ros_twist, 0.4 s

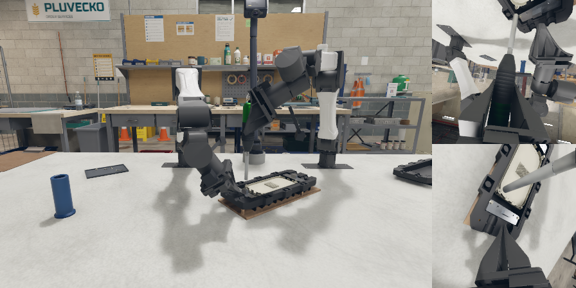R 430 -104 54, -7 58 -81, 19 80 56, 2. L 366 -69 203, -13 -84 -53, 99 -17 2, 35. Camera 1019 -143 312, -97 -3 -22, -3 100 0

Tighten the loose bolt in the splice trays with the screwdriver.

right_twist: {linear: {x: 0.000, y: 0.000, z: 0.000}, angular: {x: 0.00, y: 0.00, z: 0.00}}
right_gripper: {position: 0.002}
left_twist: {linear: {x: -0.002, y: 0.002, z: 0.012}, angular: {x: -0.02, y: -0.02, z: 0.00}}
left_gripper: {position: 0.025}
